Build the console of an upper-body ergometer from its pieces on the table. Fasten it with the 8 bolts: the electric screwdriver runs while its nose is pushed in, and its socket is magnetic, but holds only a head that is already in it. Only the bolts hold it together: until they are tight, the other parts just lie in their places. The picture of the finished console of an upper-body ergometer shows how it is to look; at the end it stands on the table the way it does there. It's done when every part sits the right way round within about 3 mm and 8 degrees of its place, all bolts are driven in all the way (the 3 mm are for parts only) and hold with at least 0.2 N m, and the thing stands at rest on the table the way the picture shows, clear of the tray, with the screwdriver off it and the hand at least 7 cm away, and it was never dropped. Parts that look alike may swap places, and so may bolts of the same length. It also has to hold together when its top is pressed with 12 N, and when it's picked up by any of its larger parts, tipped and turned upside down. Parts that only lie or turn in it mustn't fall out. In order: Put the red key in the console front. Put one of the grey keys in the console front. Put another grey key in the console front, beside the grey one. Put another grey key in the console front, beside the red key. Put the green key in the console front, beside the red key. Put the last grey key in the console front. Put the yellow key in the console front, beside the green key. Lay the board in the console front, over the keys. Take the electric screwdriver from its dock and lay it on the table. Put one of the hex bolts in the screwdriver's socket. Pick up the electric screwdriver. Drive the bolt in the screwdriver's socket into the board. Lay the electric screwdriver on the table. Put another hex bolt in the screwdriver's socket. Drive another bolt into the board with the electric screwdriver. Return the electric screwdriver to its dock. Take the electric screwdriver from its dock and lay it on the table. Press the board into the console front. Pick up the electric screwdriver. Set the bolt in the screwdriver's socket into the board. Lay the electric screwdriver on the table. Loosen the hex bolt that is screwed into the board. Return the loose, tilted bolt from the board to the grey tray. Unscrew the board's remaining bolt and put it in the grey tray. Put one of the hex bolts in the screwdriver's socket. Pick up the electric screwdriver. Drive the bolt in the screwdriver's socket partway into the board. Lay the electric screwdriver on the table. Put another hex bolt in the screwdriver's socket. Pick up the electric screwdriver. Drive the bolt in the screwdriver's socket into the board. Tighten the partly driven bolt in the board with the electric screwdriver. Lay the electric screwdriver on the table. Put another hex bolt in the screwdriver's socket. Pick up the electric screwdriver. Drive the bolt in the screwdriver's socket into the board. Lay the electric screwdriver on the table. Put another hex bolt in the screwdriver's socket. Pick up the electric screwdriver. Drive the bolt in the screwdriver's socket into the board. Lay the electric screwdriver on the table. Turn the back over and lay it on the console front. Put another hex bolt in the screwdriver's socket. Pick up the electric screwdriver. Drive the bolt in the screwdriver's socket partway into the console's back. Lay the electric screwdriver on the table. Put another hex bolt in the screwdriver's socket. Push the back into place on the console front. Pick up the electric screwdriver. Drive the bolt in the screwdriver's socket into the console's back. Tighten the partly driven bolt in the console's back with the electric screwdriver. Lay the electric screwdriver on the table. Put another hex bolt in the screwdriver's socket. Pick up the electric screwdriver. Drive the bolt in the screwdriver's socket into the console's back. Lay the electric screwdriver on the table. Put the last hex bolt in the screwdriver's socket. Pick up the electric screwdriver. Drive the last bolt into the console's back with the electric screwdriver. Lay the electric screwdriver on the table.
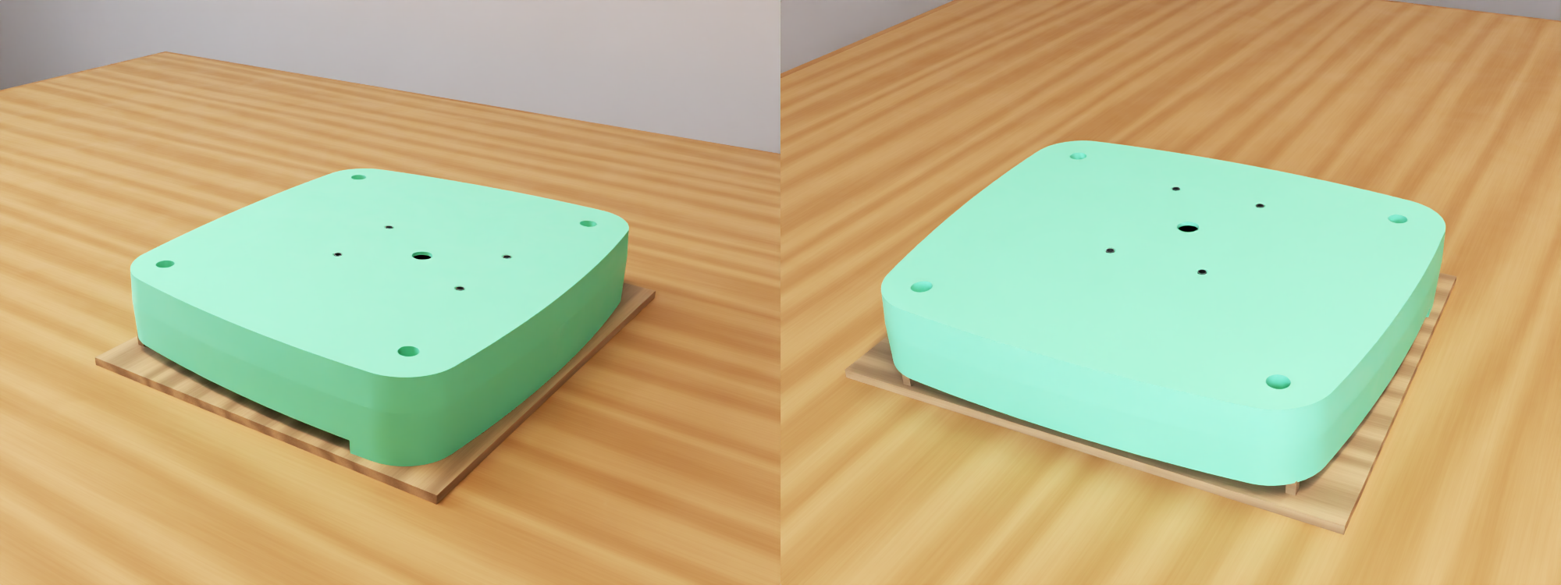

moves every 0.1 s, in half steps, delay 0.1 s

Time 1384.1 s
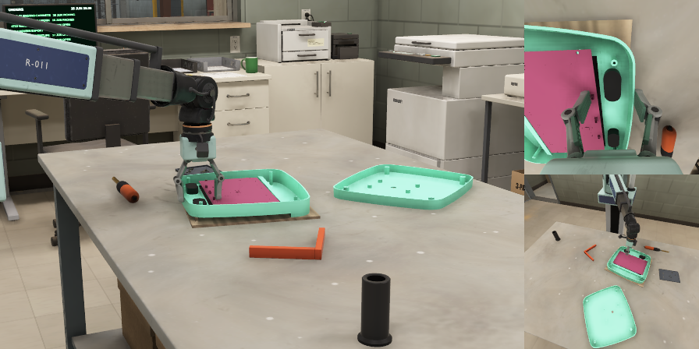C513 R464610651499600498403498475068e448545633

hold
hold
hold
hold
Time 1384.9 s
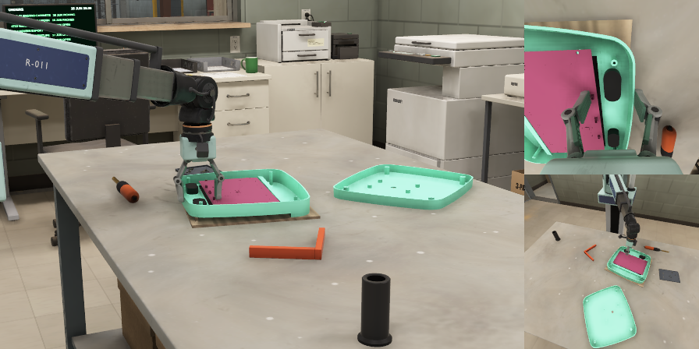C513 R464610651499600498403498475068e448545633

hold
hold
hold
hold
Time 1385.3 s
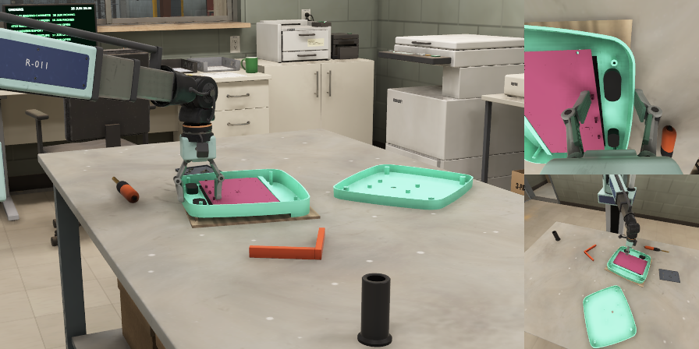C513 R464610651499600498403498475068e448545633

hold
hold
hold
hold
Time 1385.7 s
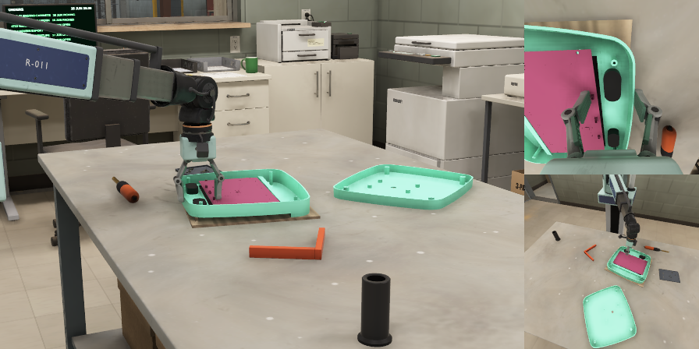C513 R464610651499600498403498475068e448545633

hold
hold
hold
hold
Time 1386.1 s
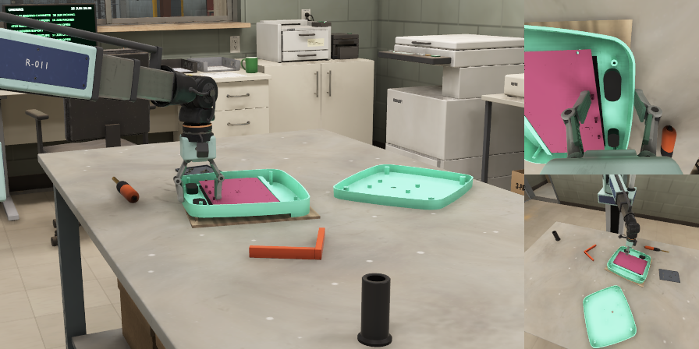C513 R464610651499600498403498475068e448545633

hold
hold
hold
hold
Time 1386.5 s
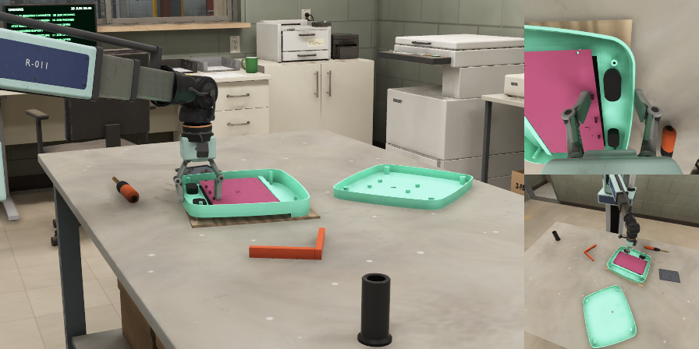C513 R464610651499600498403498475068e448545633

hold
hold
hold
hold
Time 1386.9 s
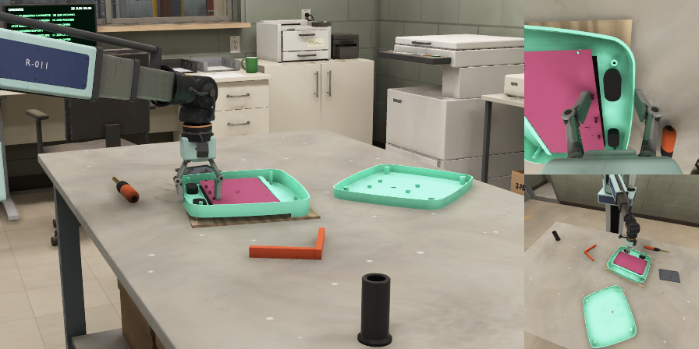C513 R464610651499600498403498475068e448545633

hold
hold
hold
hold
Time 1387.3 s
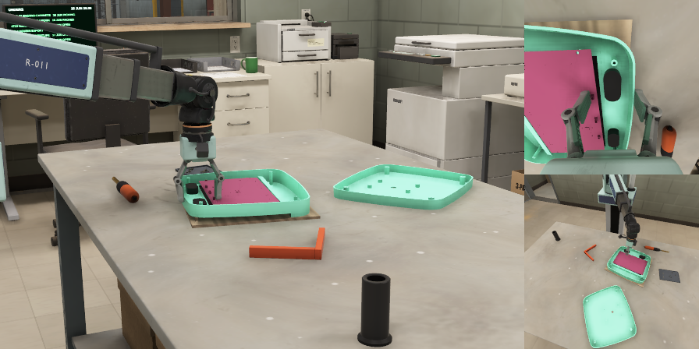C513 R464610651499600498403498475068e448545633

hold
hold
hold
hold
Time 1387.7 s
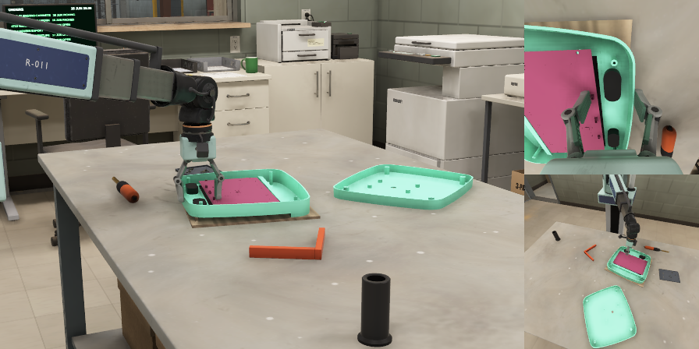C513 R464610651499600498403498475068e448545633

hold
hold
hold
hold
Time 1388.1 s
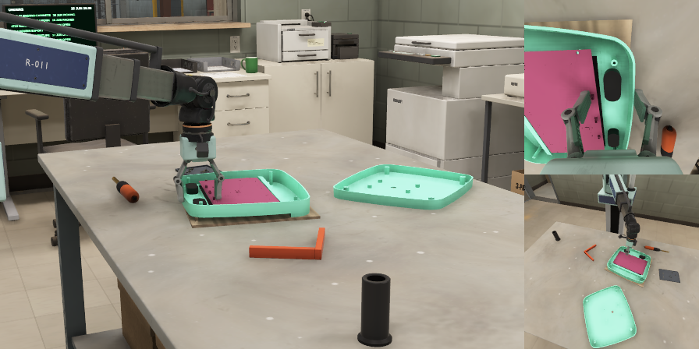C513 R464610651499600498403498475068e448545633

hold
hold
hold
hold
